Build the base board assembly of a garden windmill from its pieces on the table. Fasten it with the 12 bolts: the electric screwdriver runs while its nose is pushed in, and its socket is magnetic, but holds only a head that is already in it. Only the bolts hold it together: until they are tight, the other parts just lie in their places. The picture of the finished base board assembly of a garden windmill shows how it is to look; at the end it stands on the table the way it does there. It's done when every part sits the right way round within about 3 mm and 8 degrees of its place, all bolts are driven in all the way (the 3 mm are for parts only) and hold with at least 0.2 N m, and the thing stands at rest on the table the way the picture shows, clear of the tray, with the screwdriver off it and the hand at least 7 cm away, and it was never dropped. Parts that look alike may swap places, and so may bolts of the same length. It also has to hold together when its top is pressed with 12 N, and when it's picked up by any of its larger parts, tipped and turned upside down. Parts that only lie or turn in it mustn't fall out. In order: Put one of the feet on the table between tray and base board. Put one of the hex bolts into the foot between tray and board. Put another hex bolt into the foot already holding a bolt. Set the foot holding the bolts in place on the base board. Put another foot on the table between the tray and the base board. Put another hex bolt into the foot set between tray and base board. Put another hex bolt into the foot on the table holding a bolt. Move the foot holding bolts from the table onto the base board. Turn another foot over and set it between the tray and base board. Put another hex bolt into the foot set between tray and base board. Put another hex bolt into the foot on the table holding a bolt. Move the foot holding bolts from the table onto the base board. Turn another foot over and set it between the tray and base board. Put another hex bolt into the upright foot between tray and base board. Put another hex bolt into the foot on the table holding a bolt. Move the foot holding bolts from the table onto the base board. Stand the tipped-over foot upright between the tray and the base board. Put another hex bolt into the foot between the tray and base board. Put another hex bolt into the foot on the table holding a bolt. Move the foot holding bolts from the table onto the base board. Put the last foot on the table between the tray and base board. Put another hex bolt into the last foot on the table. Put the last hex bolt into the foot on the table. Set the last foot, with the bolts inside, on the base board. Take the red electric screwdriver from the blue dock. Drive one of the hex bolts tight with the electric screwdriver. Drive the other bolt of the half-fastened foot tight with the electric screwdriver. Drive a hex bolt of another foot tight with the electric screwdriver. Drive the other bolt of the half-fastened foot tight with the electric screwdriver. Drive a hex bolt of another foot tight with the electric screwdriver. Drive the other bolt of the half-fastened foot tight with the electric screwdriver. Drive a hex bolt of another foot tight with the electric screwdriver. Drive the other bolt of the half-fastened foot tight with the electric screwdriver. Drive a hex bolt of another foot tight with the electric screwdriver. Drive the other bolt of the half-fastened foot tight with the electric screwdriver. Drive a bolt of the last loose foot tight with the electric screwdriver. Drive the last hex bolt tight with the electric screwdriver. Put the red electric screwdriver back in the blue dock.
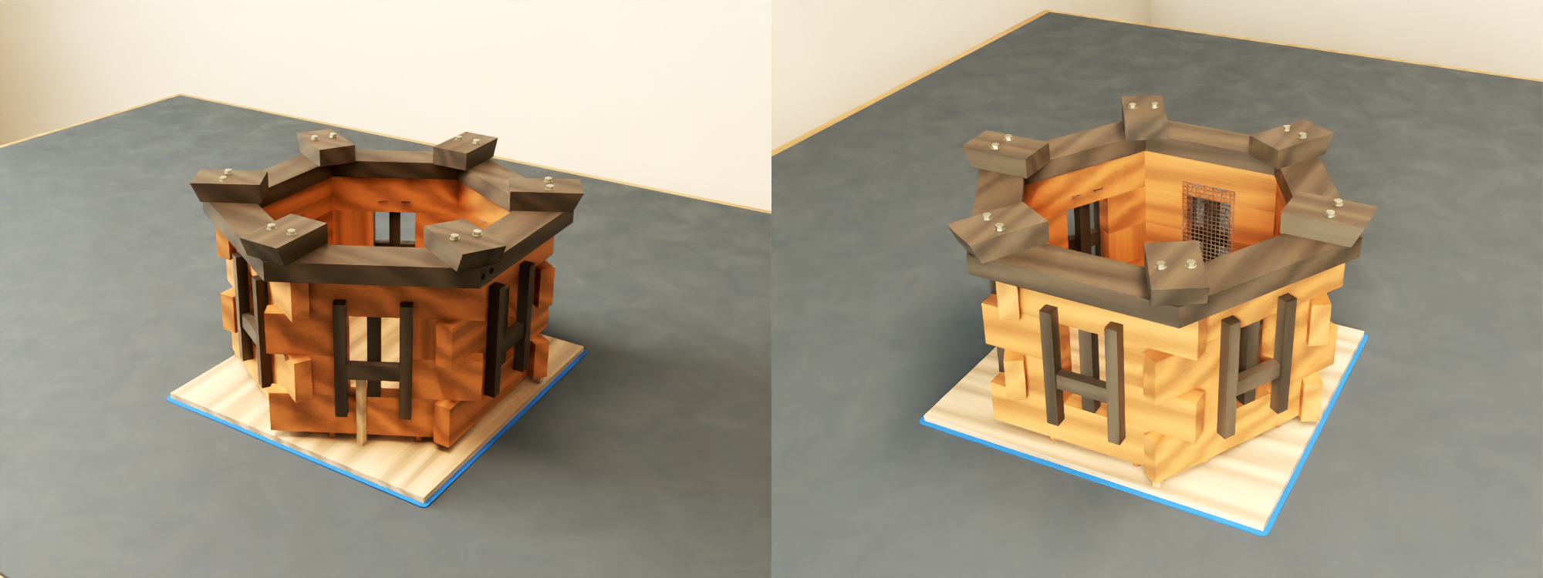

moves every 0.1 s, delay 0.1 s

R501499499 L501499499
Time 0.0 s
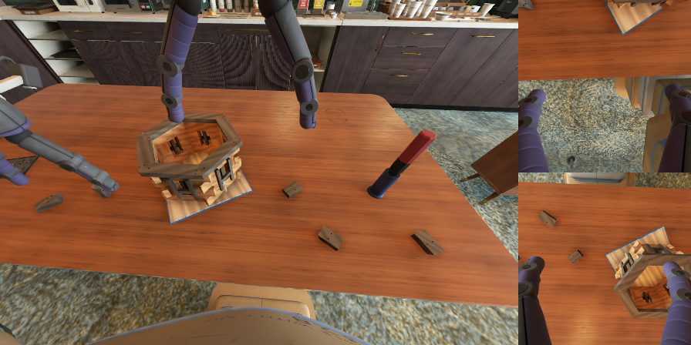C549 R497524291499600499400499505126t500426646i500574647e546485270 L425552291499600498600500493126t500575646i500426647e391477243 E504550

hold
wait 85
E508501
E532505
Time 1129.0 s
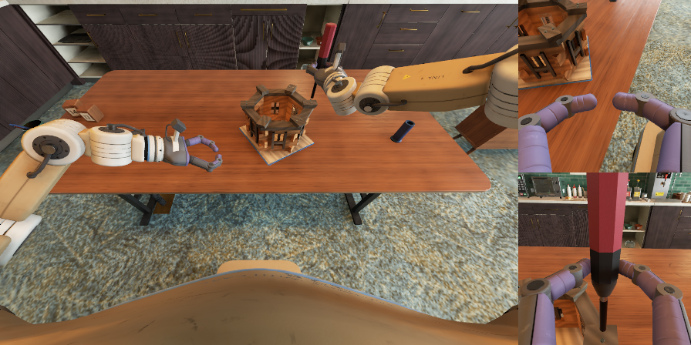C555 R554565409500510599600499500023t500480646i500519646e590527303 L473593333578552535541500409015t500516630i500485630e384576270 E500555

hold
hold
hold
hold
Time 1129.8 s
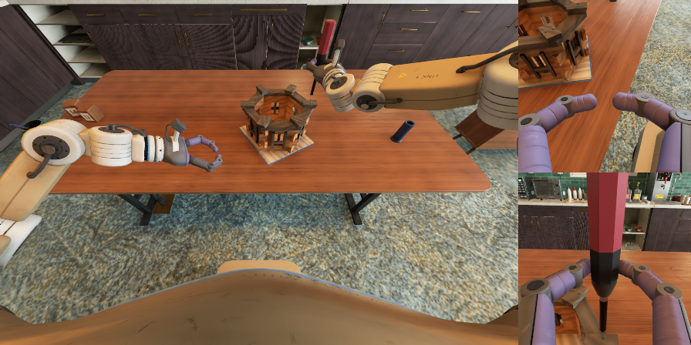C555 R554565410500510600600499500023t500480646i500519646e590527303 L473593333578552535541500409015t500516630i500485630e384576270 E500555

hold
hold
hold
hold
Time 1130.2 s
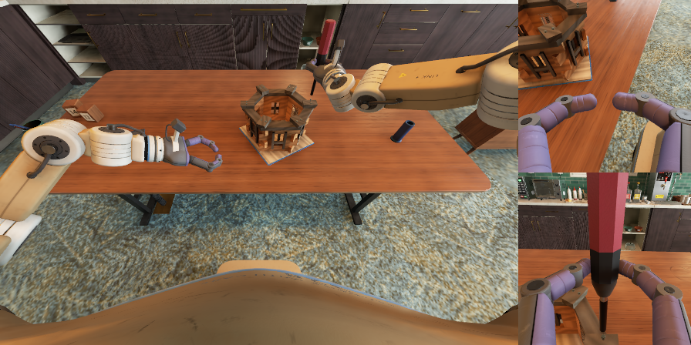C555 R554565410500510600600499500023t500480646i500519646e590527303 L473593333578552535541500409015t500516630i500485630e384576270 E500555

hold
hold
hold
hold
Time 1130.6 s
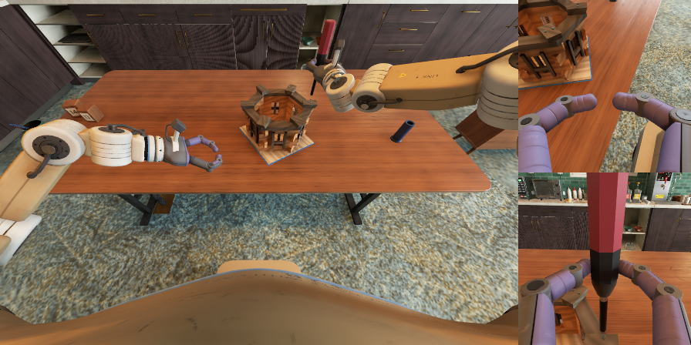C555 R554565410500510600600499500023t500480646i500519646e590527303 L473593333578552535541500409015t500516630i500485630e384576270 E500555

hold
hold
hold
hold
hold
hold
hold
hold
hold
Ri500463481
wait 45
R501499498
R501502496
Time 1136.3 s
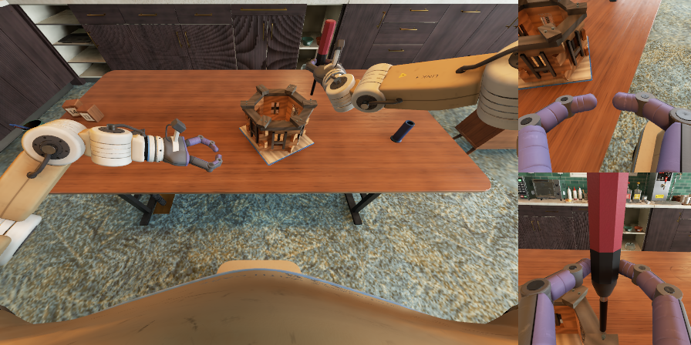C555 R554565410500510600600499500023t500480646i500519646e590527303 L473593333578552535541500409015t500516630i500485630e384576270 E500555

R501505495
R501505496
R501504497
R501502498
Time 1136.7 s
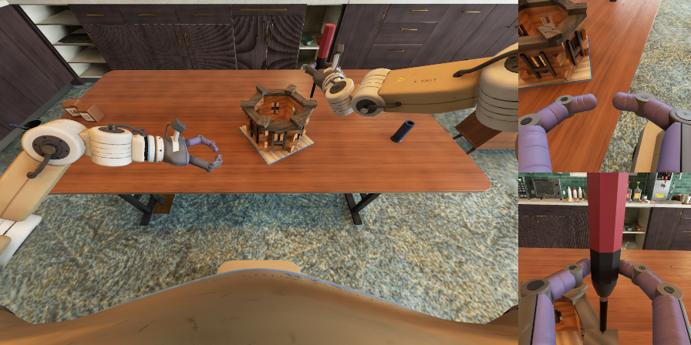C555 R554568409500510600600499500023t500480646i500519646e590528303 L473593333578552535541500409015t500516630i500485630e384576270 E500555

hold
hold
hold
hold
hold
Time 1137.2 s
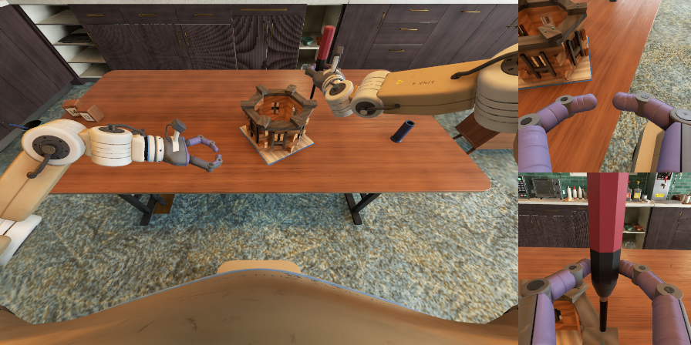C555 R554568409500510600600499500023t500480646i500519646e590529303 L473593333578552535541500409015t500516630i500485630e384576270 E500555

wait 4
R501500498
R501502498
R500504498
R500506499
R500507499
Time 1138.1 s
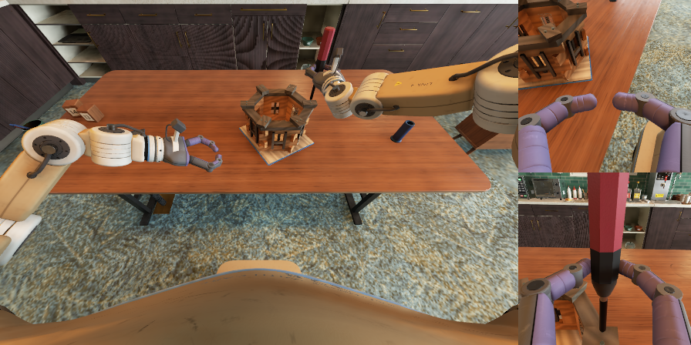C555 R554569409500509600600499500023t500480646i500519646e589530304 L473593333578552535541500409015t500516630i500485630e384576270 E500555

hold
hold
hold
hold
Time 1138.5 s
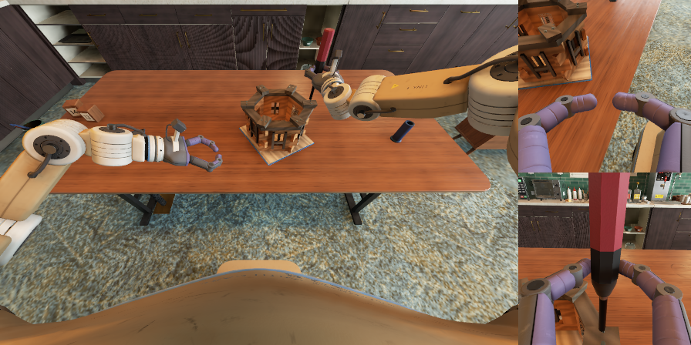C555 R554569410500509600600499500023t500480646i500519646e589530304 L473594333578552535541500409015t500516630i500485630e384576271 E500555

hold
hold
R501503497
R501504497
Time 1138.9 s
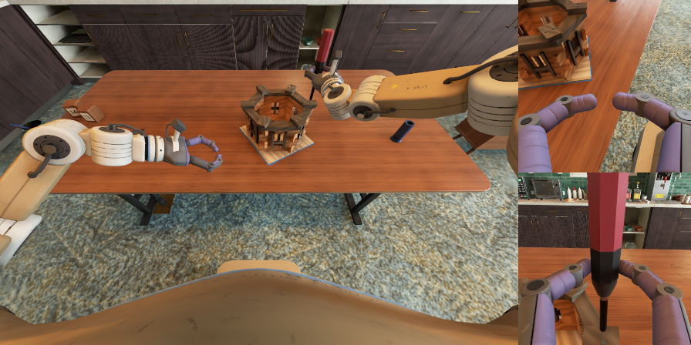C555 R554570410500509600600499500023t500480645i500520646e589530304 L473593333578552535541500409015t500516630i500485630e384576270 E500555

R501505498
hold
R501505498
hold
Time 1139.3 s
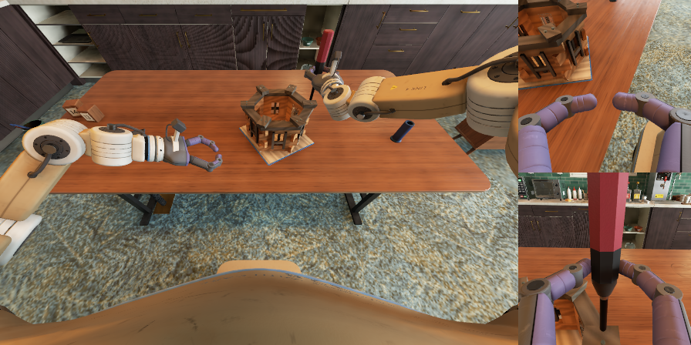C555 R554570410500509600600499500023t500480645i500520646e589531304 L473594333578552535541500409015t500516630i500485630e384576271 E500555

hold
R501505498
hold
hold
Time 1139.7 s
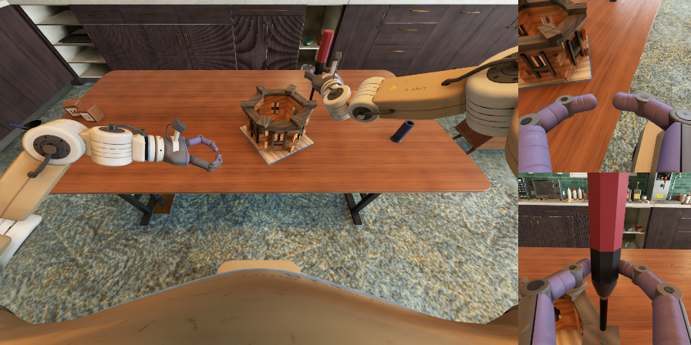C555 R554571410500509600600499500023t500480645i500520646e589531304 L473594333578552535541500409015t500516630i500485630e384576271 E500555

R501505497
hold
R501505498
hold
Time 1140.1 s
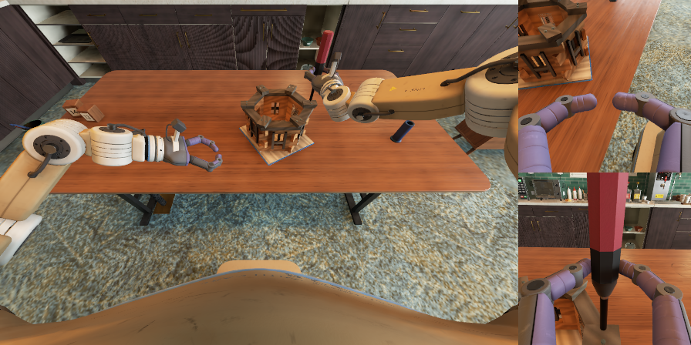C555 R554571410500509600600499500023t500480645i500520646e589531304 L473594333578552535541500409015t500516630i500485630e384576271 E500555

R501505498
hold
hold
R501506498
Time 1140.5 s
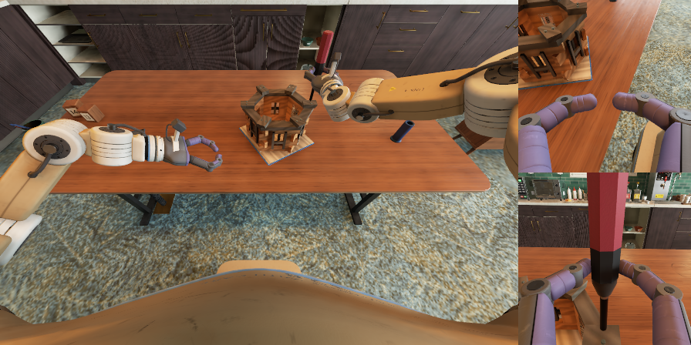C555 R554571410500509600600499500023t500480645i500520646e588531304 L473594333578552535541500409015t500516630i500485630e384576271 E500555

hold
hold
hold
hold
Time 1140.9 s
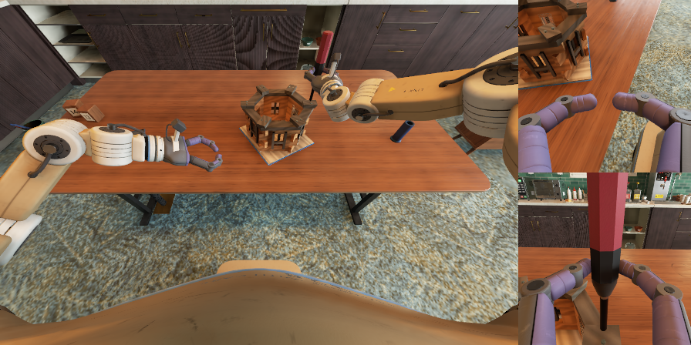C555 R554571410500509600600499500023t500480645i500520646e588532304 L473594333578552535541500409015t500516630i500485630e384576271 E500555

hold
hold
hold
hold
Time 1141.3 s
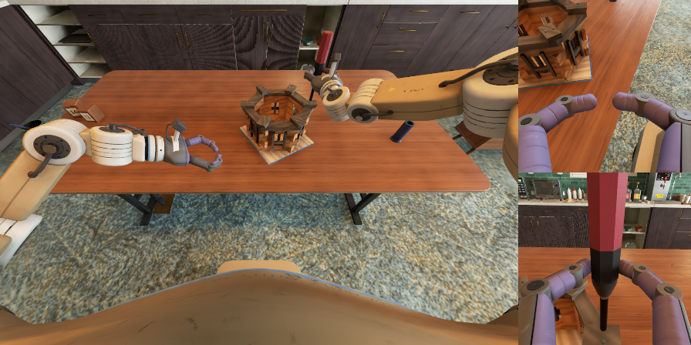C555 R554571410500509600600499500023t500480645i500520646e588532304 L473594333578552535541500409015t500516630i500485630e384576271 E500555

hold
hold
hold
hold
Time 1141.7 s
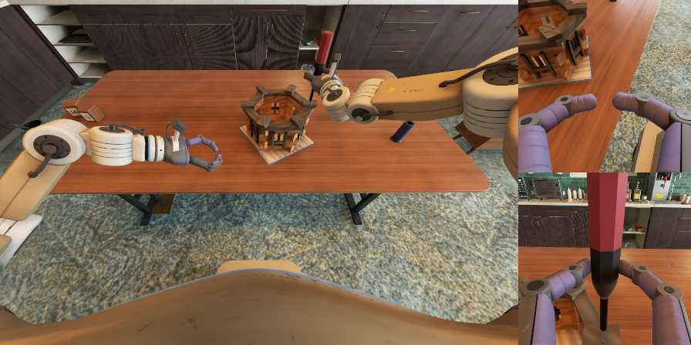C555 R554571410500509600600499500023t500480645i500520646e588532304 L473593333578552535541500409015t500516630i500485630e384576271 E500555

R501505497
hold
R502505498
hold
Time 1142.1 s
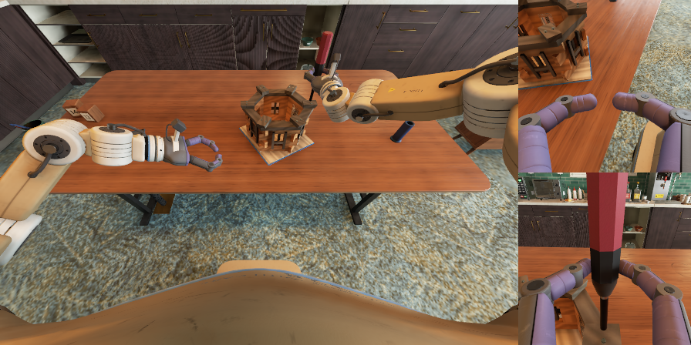C555 R554571410500509600600499500023t500480645i500520646e588532304 L473593333578552535541500409015t500516630i500485630e384576271 E500555

hold
R501505498
hold
hold
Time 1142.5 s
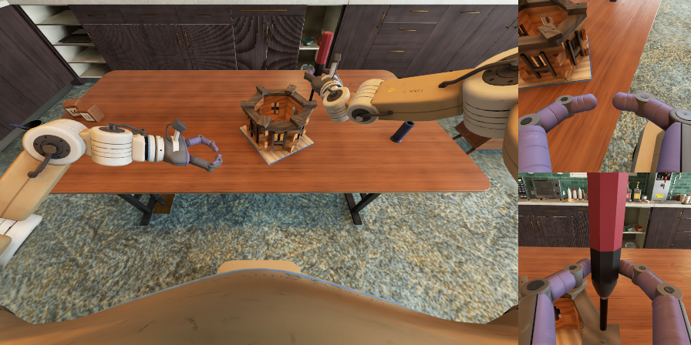C555 R554572410500509600600499500023t500480645i500520646e588532304 L473593333578552535541500409015t500516630i500485630e384576271 E500555

R501506497
hold
hold
hold
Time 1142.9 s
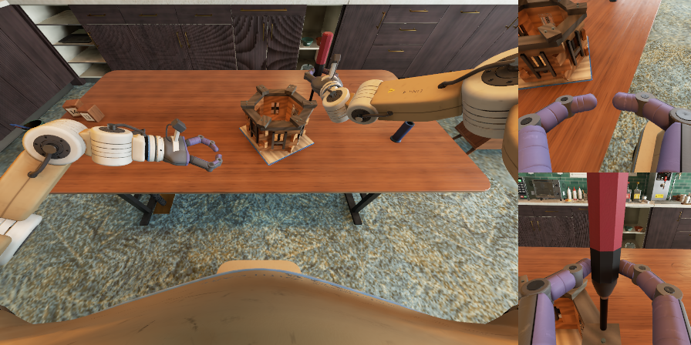C555 R554572410500509600600499500023t500480645i500520646e588532304 L473593333578552535541500409015t500516630i500485630e384576271 E500555

hold
R501505498
hold
R501505498
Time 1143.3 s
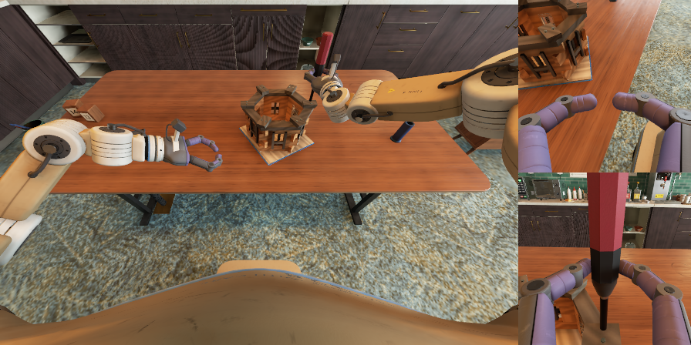C555 R554572410500509600600499500023t500480645i500520646e588532304 L473594333578552535541500409015t500516630i500485630e384576271 E500555

hold
R501506498
hold
hold
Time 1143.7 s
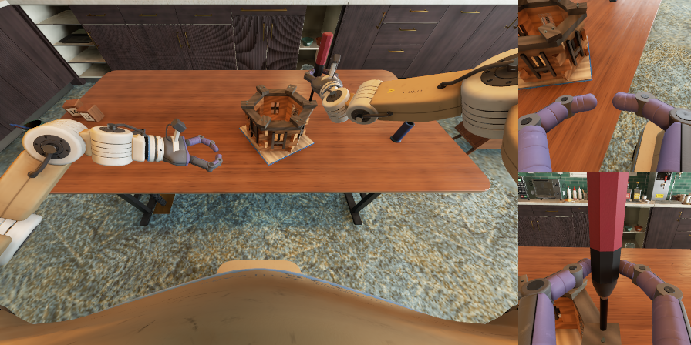C555 R554572410500509600600499500023t500480645i500520646e588532304 L473593333578552535541500409015t500516630i500485630e384576271 E500555

hold
hold
hold
hold
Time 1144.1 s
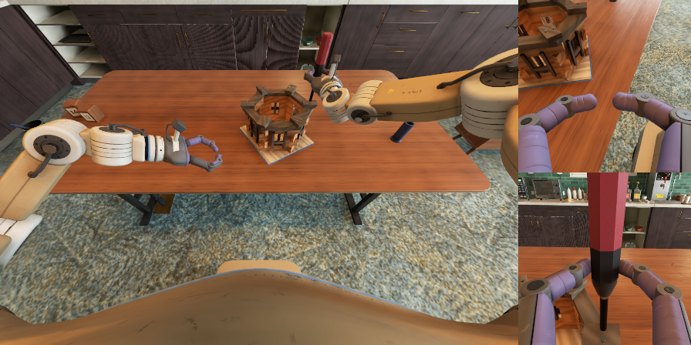C555 R554572410500509600600499500023t500480645i500520646e588532304 L473594333578552535541500409015t500516630i500485630e384576271 E500555

hold
Rt500525488i500461479
Rt500520492i500457476
Rt500522491i500457476
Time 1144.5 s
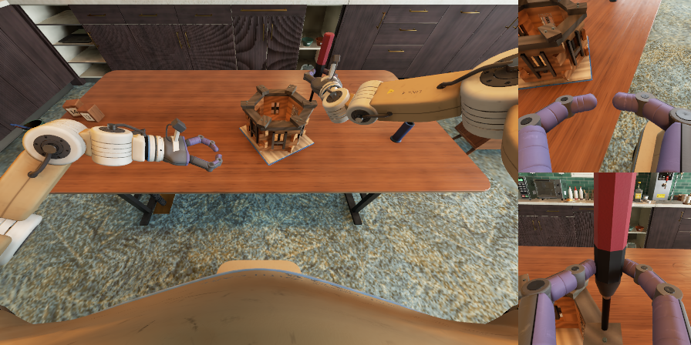C555 R554572410500509600600499500023t500482644i500522648e588532304 L473594333578552535541500409015t500516630i500485630e384576271 E500555

Rt500524489i500459477
R501506497i500461479
Ri500462479
hold
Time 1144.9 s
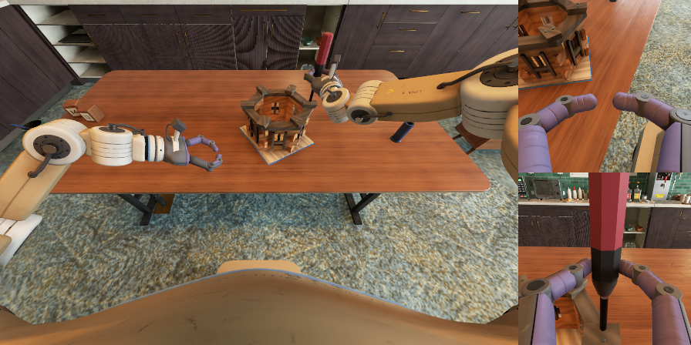C555 R554572410500508600600500500023t500481645i500520647e588532304 L473593333578552535541500409015t500516630i500485630e384576271 E500555

hold
hold
hold
hold
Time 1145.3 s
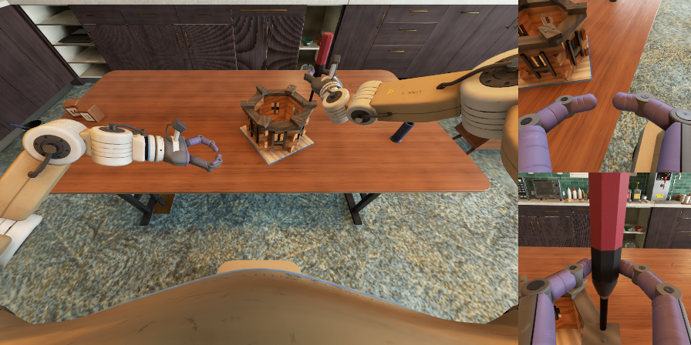C555 R554572410500508600600500500023t500481645i500520647e588532304 L473594333578552535541500409015t500516630i500485630e384576271 E500555

R501505498
R501501498
R501496497
R501490497
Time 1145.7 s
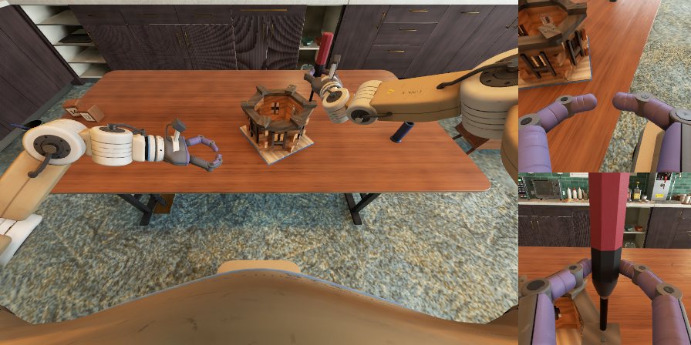C555 R554572410500509600600499500023t500481645i500520647e589531304 L473594333578552535541500409015t500516630i500485630e384576271 E500555

R502484498
R501481499
R500483498
R500490498
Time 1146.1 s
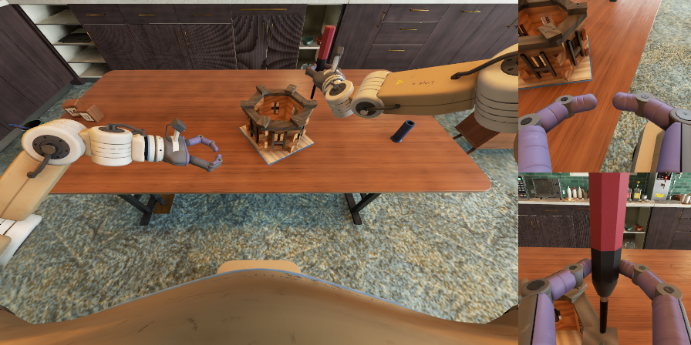C555 R554567409500510600600499500023t500481645i500520647e590528303 L473593333578552535541500409015t500516630i500485630e384576270 E500555

hold
hold
hold
hold
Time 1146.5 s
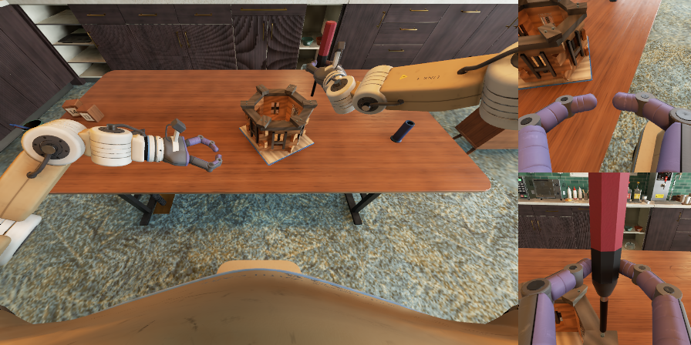C555 R554565409500510600600499500023t500481645i500520647e590527303 L473593333578552535541500409015t500516630i500485630e384576270 E500555

hold
hold
hold
hold
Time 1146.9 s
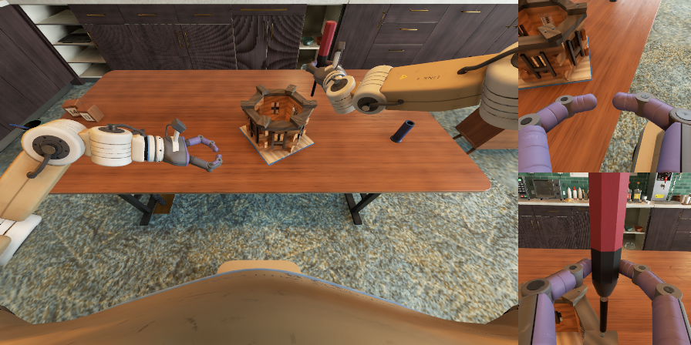C555 R554565409500510600600499500023t500481645i500520647e590527303 L473593333578552535541500409015t500516630i500485630e384576270 E500555

hold
hold
hold
hold
hold
hold
hold
hold
hold
hold
hold
hold
Ri500461478
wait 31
R501496498
R502491497500502500500
R506484493501505500500
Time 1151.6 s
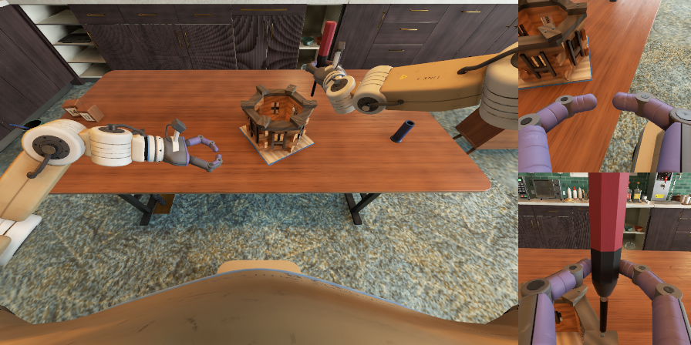C555 R554565409500510600600499500023t500480645i500520647e590527303 L473593333578552535541500409015t500516630i500485630e384576270 E500555

R514478487501509500500
R522479479501512500500
R531487472501514500500
R533503470501514500500
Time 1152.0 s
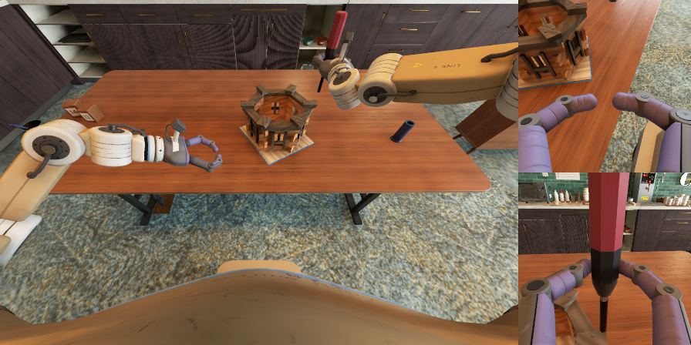C555 R563557401516508598599499484023t500480645i500520646e597523300 L473593333578552535541500409015t500516630i500485630e384576270 E500555

R529521474501515499500
R520535481501516499500
R510542488501514499500
R504540493501511500500
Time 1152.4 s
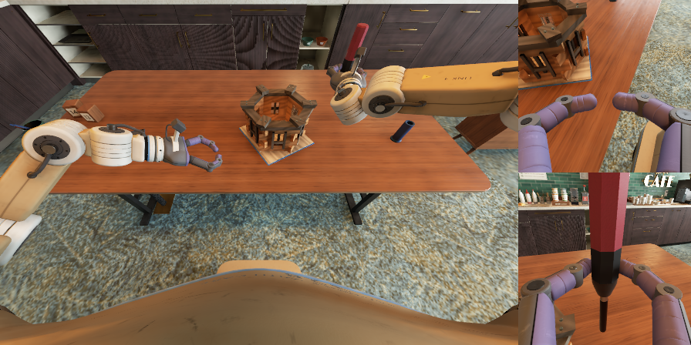C555 R571567394534507594594499466023t500480645i500520646e597534301 L473593333578552535541500409015t500516630i500485630e384576270 E500555

R502528495501508500500
R502515497500505500500
R501505498
hold
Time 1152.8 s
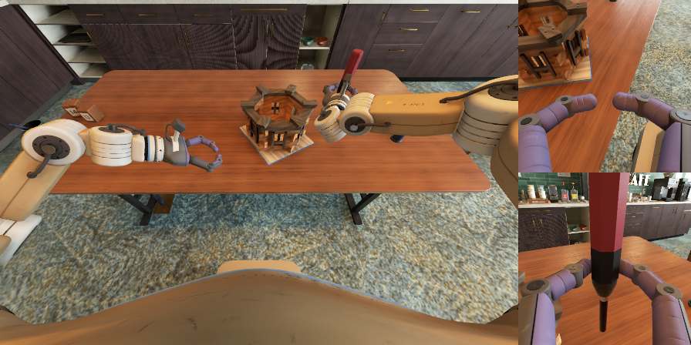C555 R573578393543507590590499457023t500480645i500520646e593541303 L473593333578552535541500409015t500516630i500485630e384576270 E500555

hold
hold
hold
hold
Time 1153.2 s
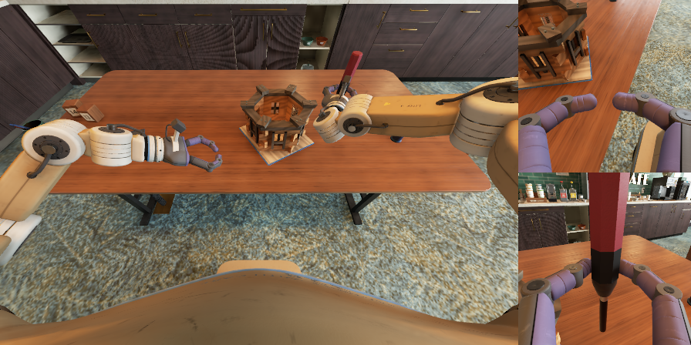C555 R572578393543507590590499457023t500480645i500520646e593541303 L473593333578552535541500409015t500516630i500485630e384576270 E500555

B503495493
B510483477
B517469460
B522461450
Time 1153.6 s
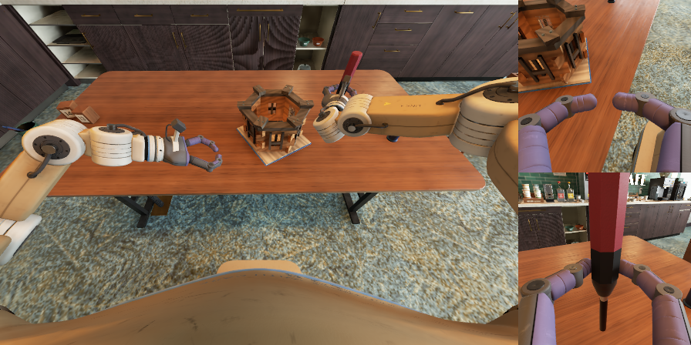C555 R573578393543506590590498457023t500480645i500520646e598541303 L474594333578551535541500409015t500516630i500485630e389577275 E500555

B522461450
B518469459
R495494495501500499500 B510483477
B507493490
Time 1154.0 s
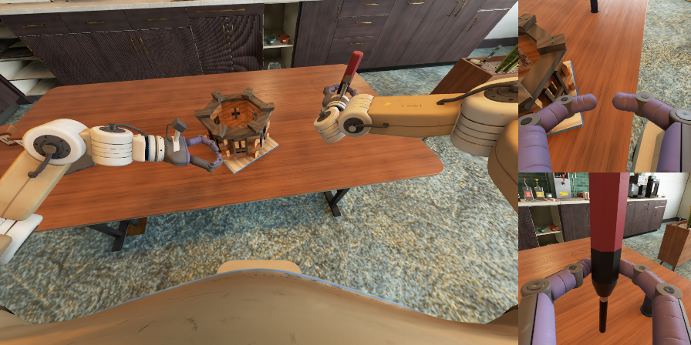C555 R572579392543507590590499457023t500480645i500520646e591540301 L472593332578552535541500409015t500516630i500485630e381576269 E500555

B511496491
B519494486
B527491480
B534488475
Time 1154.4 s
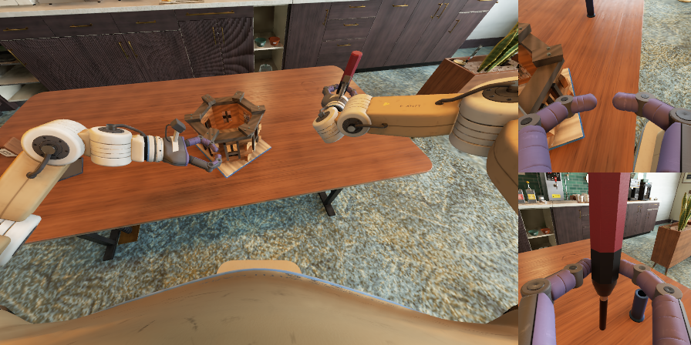C555 R573578394543506590590498457023t500480645i500520646e593541304 L473594334578552535541500409015t500516630i500485630e385577271 E500555

R503499499 B538487472
B540486470
B539486470
B535488473
